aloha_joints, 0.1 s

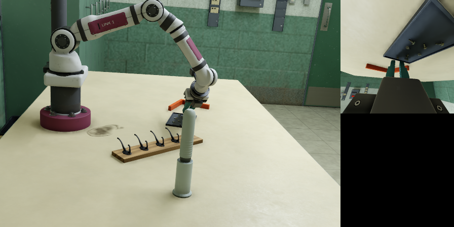R joints 4 62 81 30 74 21, 440 135 789, -13 69 -71, -98 -18 0, 11. Camera 238 -1351 1252, 9 95 -31, 99 -7 8
[0.073, 1.076, 1.415, 0.518, 1.291, 0.363, 0.14]

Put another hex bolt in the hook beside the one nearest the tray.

[0.070, 1.093, 1.407, 0.526, 1.283, 0.359, 0.14]
